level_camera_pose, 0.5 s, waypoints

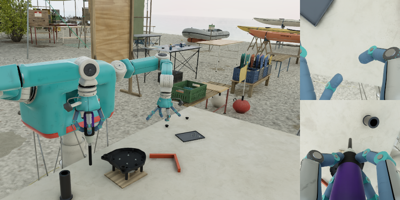R -193 388 812, 2 100 -1, -26 1 97, 28, tips 0 -22 120, 20 0 119, 0 19 119, -21 0 120. L 100 543 1301, 0 100 0, 38 0 -92, 40, tips 0 27 111, 96 0 108, 0 -27 111, -96 0 108. Base. Camera 675, 1 32 95, 100 -5 0
R452597453502600499474501597028t500500500i500500500m500500500r500500500 L525636575500600500538500408040t500500500i500500500m500500500r500500500 B500500500

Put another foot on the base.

R452597453502600499474501597013t499525484i467498475m496469478r536498473 L531639612500600500538500408040
